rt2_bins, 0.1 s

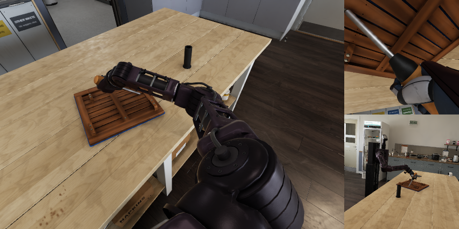R 660 -320 872, 93 -35 -11, 11 55 -83, 0, tips 30 51 88, 16 28 66, 5 25 64, -7 22 62, -18 23 63. Base. Head -51 50. Camera 100 -62 1301, 41 -50 -77, -77 -63 0

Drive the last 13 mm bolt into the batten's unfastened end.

0 128 127 129 130 128 128 255 128 128 128 128 128 128 128 128 128 128 128 128 128 128 128 128 128 128 128 128
